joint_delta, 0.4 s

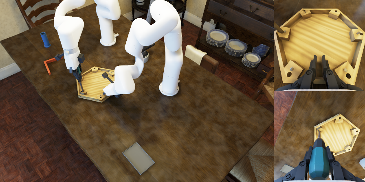R joints 21 17 18 99 -6 64 95, 500 9 212, 1 1 -100, -80 -59 -2, 33. L joints 43 10 -23 151 97 46 -152, 379 98 37, 7 -73 -68, -100 -9 0, 12. Camera 828 887 1084, -42 -48 -77, -75 66 0

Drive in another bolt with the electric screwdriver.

R501504499502497499502487 L500500500500500500500501
